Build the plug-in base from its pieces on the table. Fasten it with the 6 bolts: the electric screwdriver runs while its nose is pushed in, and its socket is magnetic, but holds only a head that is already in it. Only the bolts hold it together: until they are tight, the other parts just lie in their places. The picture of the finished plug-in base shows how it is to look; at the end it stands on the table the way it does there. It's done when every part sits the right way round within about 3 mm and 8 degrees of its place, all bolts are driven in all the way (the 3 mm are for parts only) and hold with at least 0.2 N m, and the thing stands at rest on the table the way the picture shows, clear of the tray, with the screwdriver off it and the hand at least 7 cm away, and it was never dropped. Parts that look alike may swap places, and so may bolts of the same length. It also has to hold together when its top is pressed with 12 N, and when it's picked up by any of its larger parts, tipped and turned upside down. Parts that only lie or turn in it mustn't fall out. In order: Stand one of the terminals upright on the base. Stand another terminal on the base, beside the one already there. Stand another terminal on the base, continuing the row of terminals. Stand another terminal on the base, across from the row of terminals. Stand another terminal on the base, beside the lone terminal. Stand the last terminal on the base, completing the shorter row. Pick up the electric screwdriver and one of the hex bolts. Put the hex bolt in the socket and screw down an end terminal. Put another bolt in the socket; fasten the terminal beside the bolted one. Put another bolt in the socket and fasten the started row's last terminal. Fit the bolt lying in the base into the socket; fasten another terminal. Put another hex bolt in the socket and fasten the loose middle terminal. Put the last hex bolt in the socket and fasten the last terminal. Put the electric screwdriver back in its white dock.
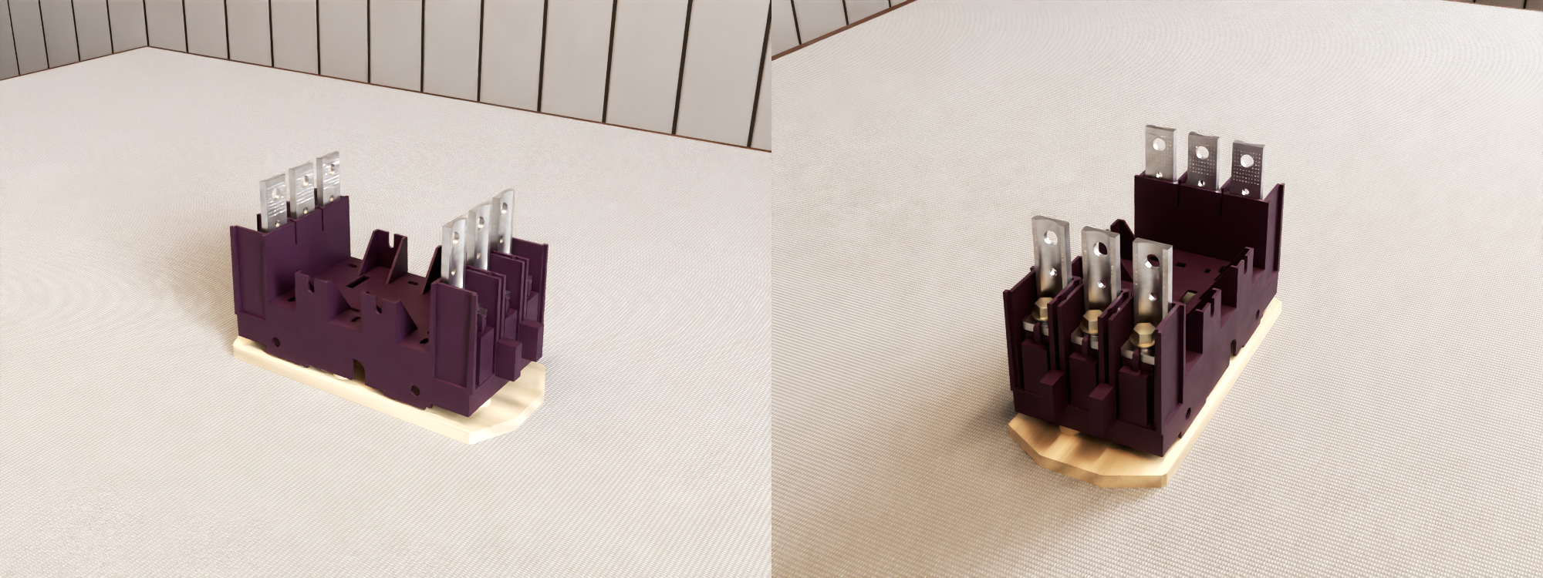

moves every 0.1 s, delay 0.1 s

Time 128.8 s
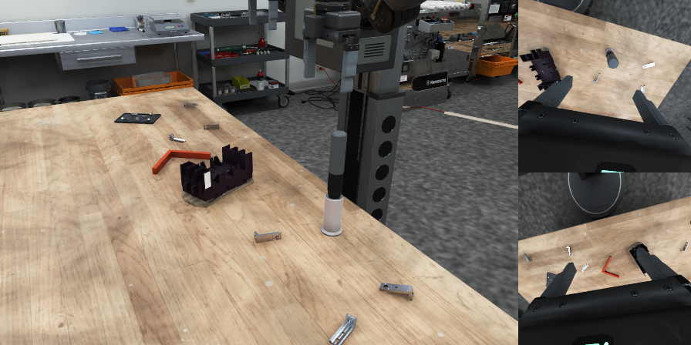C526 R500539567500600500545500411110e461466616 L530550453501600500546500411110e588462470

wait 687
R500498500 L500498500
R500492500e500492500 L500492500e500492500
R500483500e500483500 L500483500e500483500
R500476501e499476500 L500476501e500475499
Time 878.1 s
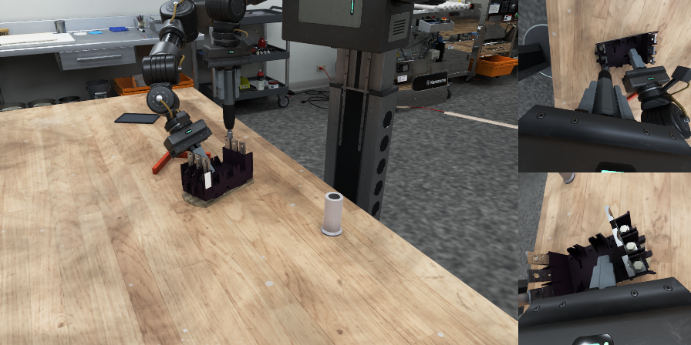C526 R467618496555576464428521434000e440537578 L478575519499600499410499457029e531496493

L500493500e501487503
L500493500
L501490500e501486503
R499506501 L501491500
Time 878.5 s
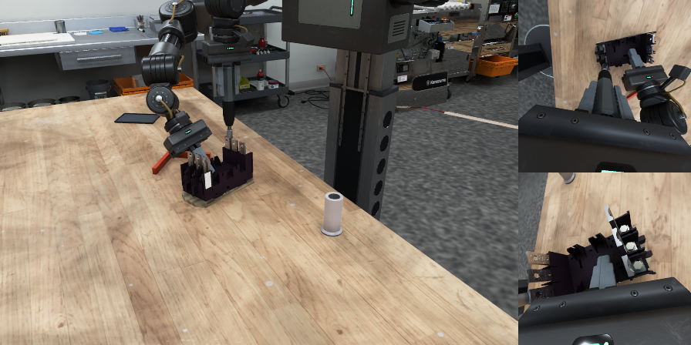C526 R467618496555576464428521434000e440537578 L478572519500600499410500457029e531492493

R497502502 L500491499e502486502
R493495504 L500488501e503481503
R489487507 L501482503e504475505
R489481508 L502477505e506473506
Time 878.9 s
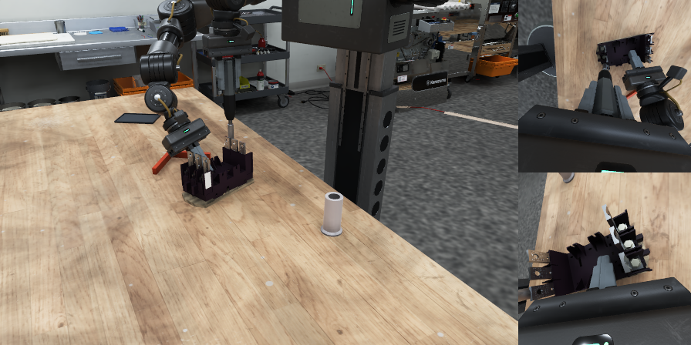C526 R465616497554576465428521434000e438535580 L479567519500600500410500457029e533484495

R489481508 L504475503e507472506
R489482509501500501500 L507478498e510474503
R487482511501500502500 L509484491e512476499
R485484515502500503500 L514492483e517479492
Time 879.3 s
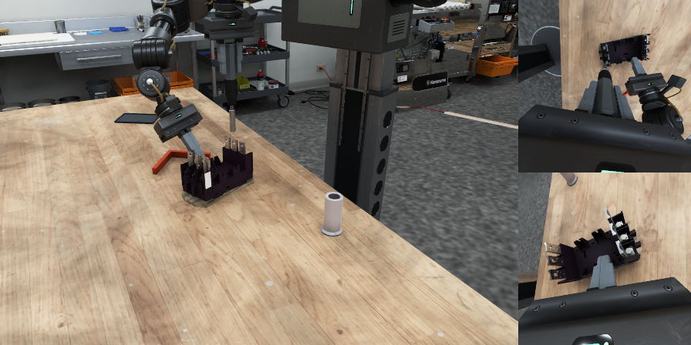C526 R460608502553577466427521435000e433529584 L481559519500600499410500457029e536473496

R481482518503500504500 L520497476e521484485
R477480523504500505500 L526500470
R473476524504500505500 L529500465
R471475525504499506500 L532501462e532497472
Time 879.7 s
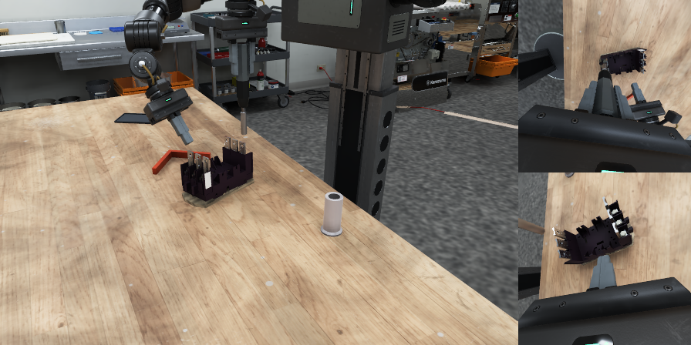C526 R450599511547582469426519436000e427520592 L491558506500600499410500457029e547469487

R472476524504499506500 L533502462
R475479522503500505500 L533501462
R479484519503500504500 L534500461
R486489513503500503500 L534500460e537498479
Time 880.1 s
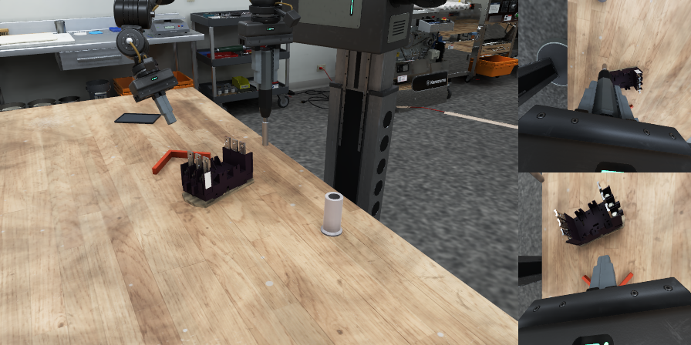C526 R439591520541587473425516436000e423511598 L505559490500600500410500457029e562469476

R491493508 L534500459
R496496504 L534501459
L534502461
L534501462
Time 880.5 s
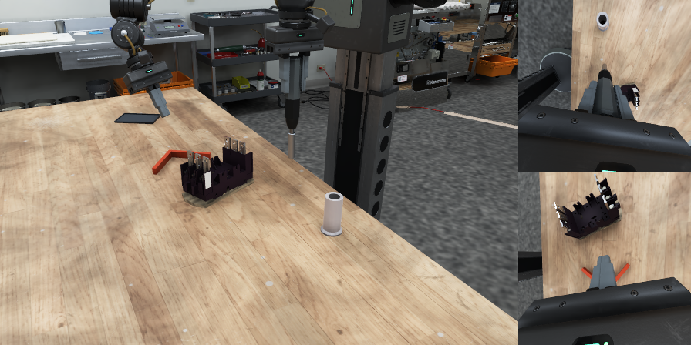C526 R437589522540588474424516437000e422509599 L519560473500600500410500457029e578470468

L533500463
R500500500500500501500 L531503466
L529506468
L523509475
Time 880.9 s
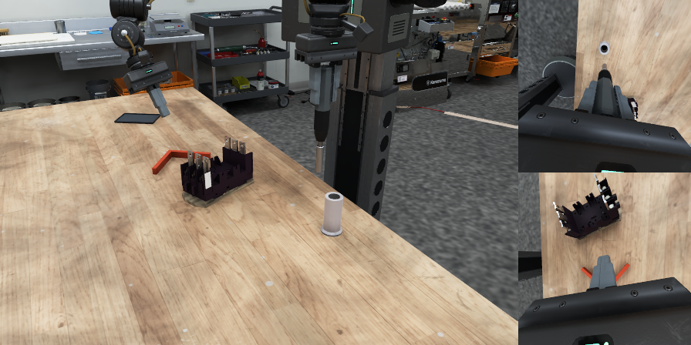C526 R437589522539588475424515437000e423509599 L533562458500600500410500457029e591472463

L516509481
L509508489
R500500501 L504506494
hold
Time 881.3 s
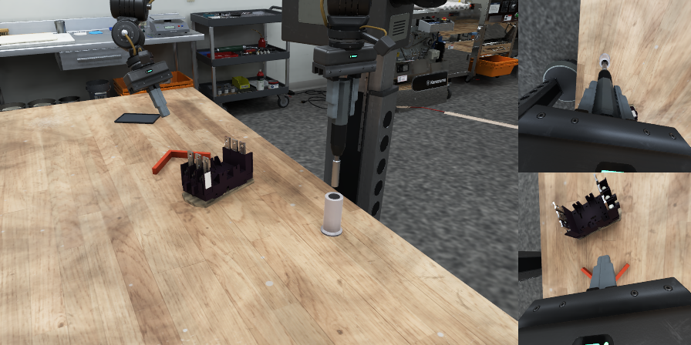C526 R437589522539588475424515437000e423509599 L538566452500600500410500457029e595475461

L500500500
L500499501
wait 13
L500501501
L500503501
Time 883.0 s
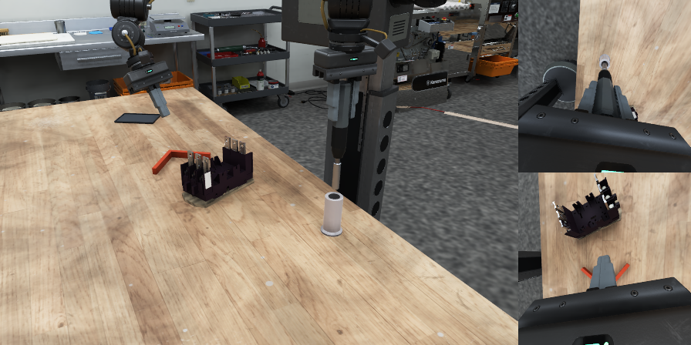C526 R437589522539588475424515437000e422509599 L538566452500600500410500457029e595476461

L500508500
L500514500
L500520501
L500523501
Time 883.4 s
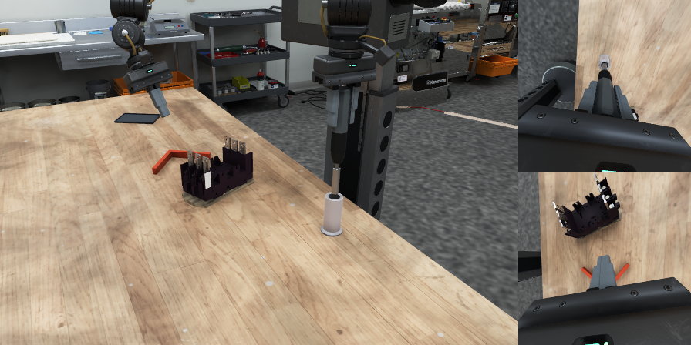C526 R437589522539588475424515437000e423509599 L537571452500600500410500457029e594480460

L500525500
L500526500e498522494
L501524501
L501521501
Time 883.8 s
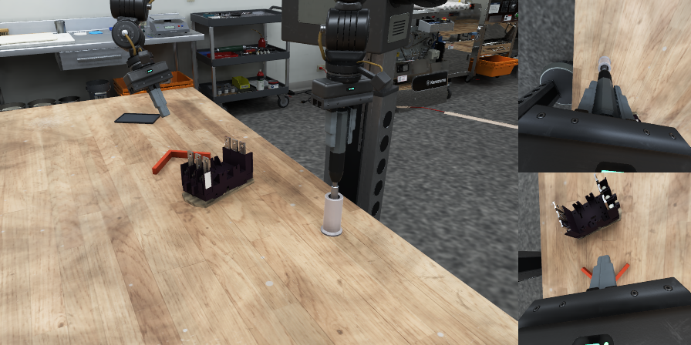C526 R437589522539588475424515437000e423509599 L537583452500600500410500457029e593488458

L501516501
L501513501
L500509500
L500507500
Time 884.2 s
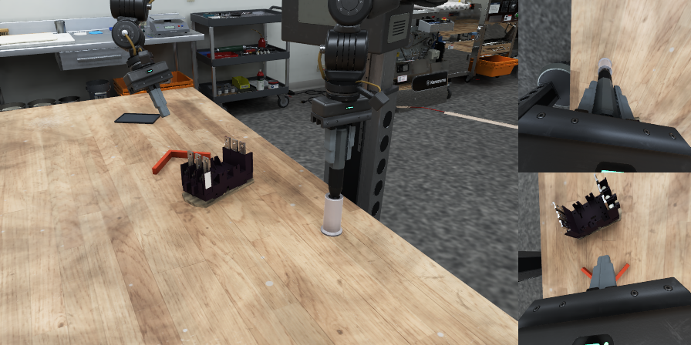C526 R437589522539588475424515437000e423509599 L538590452500600500410500457029e592492457

L500504500
L501502500
hold
hold
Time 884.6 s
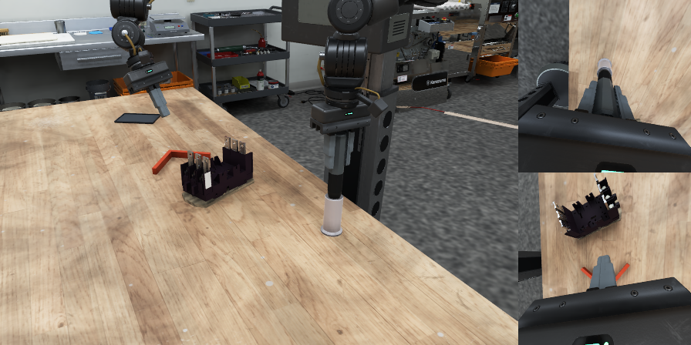C526 R437589522539588474424515437000e423509599 L538592452500600500410500457029e592493457

hold
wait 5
L501501500500500499523
hold
hold
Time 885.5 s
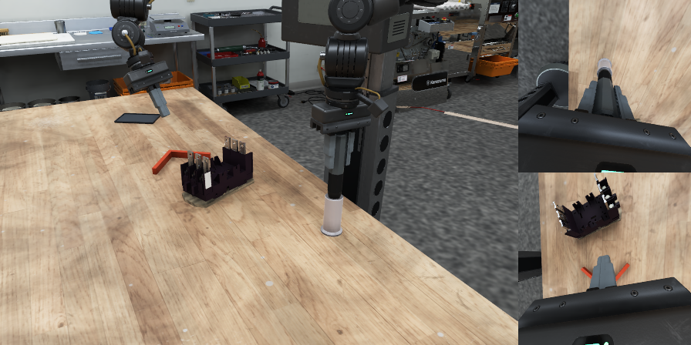C526 R437589522539588474424515437000e423509599 L538592452500600500410500457040e592493457

hold
hold
hold
L499498500
L500493500
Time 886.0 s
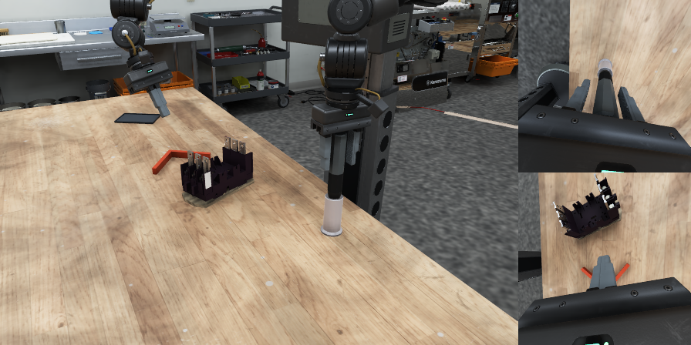C526 R437589522539588475424515437000e423509599 L538592452501600500410501457052e591493457

L500486500
L499478501
L499470502
L500461502
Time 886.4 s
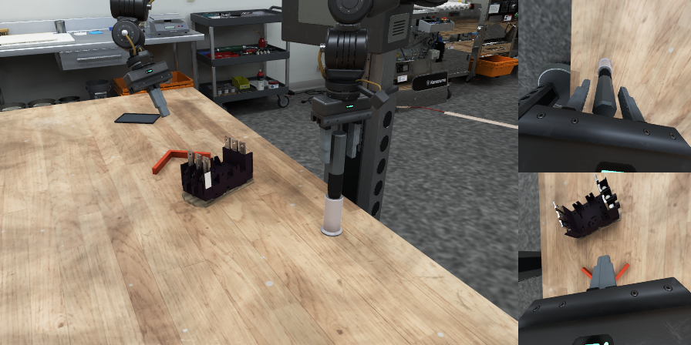C526 R437589522539588475424515437000e422509599 L538585452501600500410500457052e593488457

L500459501e507474506
L500463500
L500471500
L500480500
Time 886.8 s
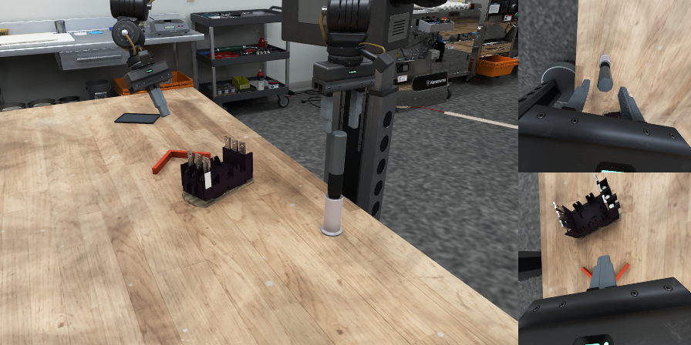C526 R437589522539588474424515437000e423509599 L538569452500600500410500457052e595479460

L500488500
L500495500
hold
hold
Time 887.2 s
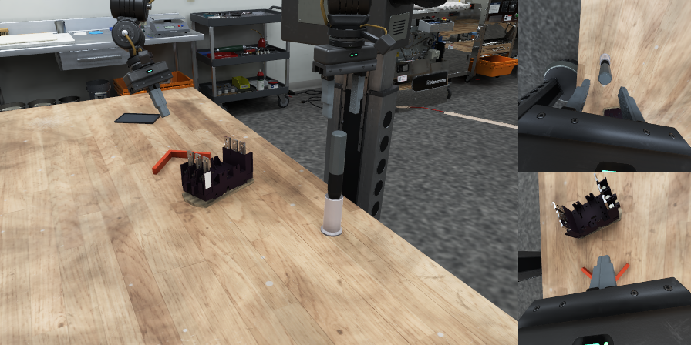C526 R437589522539588475424515437000e423509599 L538564452501600500410500457052e595477460

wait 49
R500500500500500500540
hold
hold
hold
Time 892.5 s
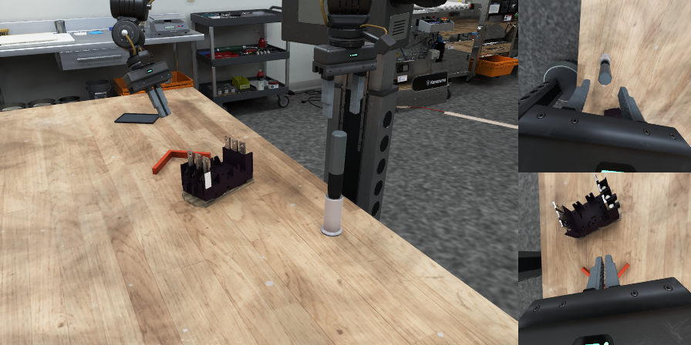C526 R437589522539588475424515437019e423509599 L538565452501600500410500457052e595477460

hold
hold
hold
hold
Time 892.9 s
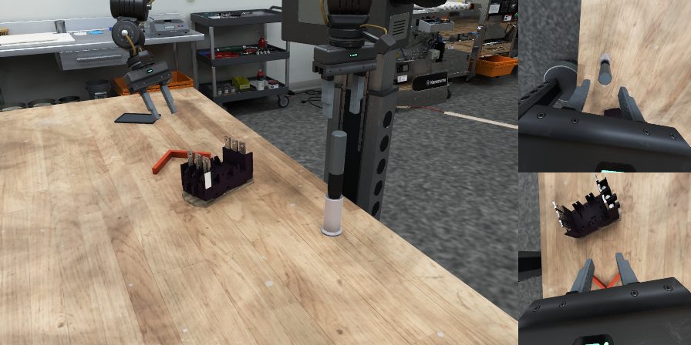C526 R437589522539588475424515437040e423509599 L538565452501600500410500457052e595477460

hold
hold
hold
hold
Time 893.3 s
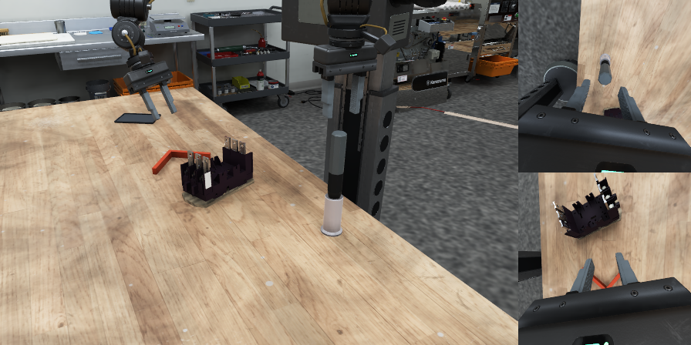C526 R437589522539588475424515437040e423509599 L538565452501600500410500457052e595477460

hold
hold
hold
hold
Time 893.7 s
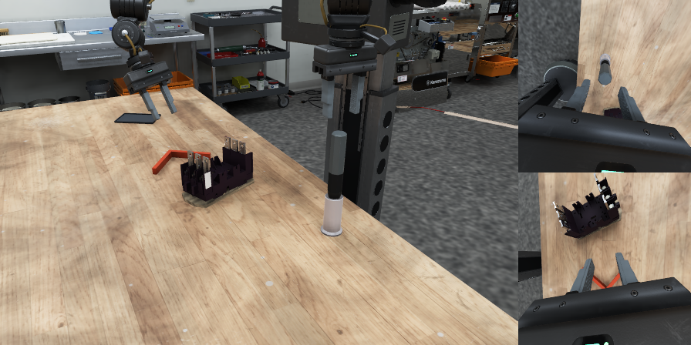C526 R437589522539588475424515437040e423509599 L538565452501600500410500457052e595477460

done
